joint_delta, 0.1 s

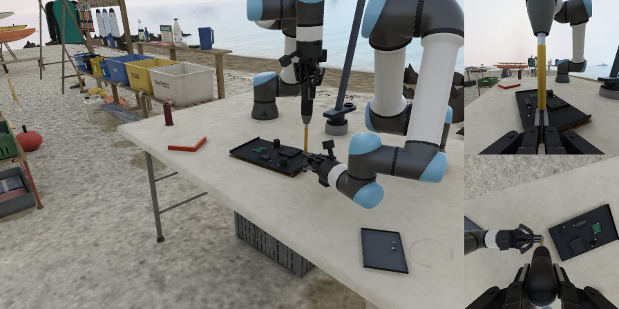R joints 48 34 50 83 90 63, 449 204 319, 0 0 -100, -26 -97 0, 36. L joints -21 32 115 57 36 0, 453 220 97, -25 -97 0, -97 25 0, 3. Camera 1263 898 590, -54 -73 -41, -79 61 -6

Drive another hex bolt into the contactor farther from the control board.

R500500503502501500485 L500500500499500500501
